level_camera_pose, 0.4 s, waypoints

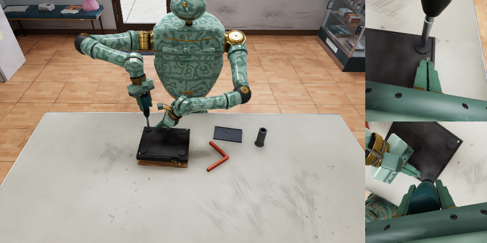R -171 767 938, 17 97 -19, -75 0 -66, 37. L -123 908 945, -63 76 12, 19 0 98, 2. Base. Camera 991, 0 68 74, 100 0 0
R457692485517597481425500434037 L469727486437576512519500598002 B500500500

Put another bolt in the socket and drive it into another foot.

R457691484516597482426500432027 L469728486437577512519500598000
